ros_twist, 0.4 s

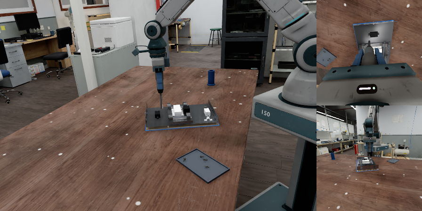R 377 -429 174, -1 1 -100, -51 -86 0, 34. Base. Camera 864 394 497, -45 -80 -40, -85 52 -7

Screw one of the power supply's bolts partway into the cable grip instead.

twist: {linear: {x: 0.041, y: -0.029, z: -0.043}, angular: {x: 0.00, y: 0.00, z: 0.00}}
gripper: {position: 0.000}
cmd_vel: {linear: {x: 0.000, y: 0.000}, angular: {z: 0.000}}
